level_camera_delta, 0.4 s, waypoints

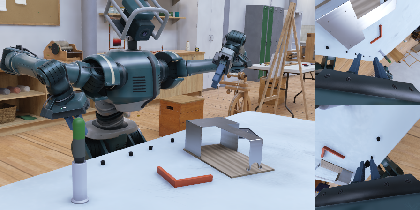R -225 313 1113, 30 89 35, -95 23 22, 16. L 219 192 1405, -43 75 -51, -7 -59 -81, 36. Base. Camera 465, 0 20 98, 100 -2 0

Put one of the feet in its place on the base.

R599465567529500476496 L470523496482482547491 B500500500
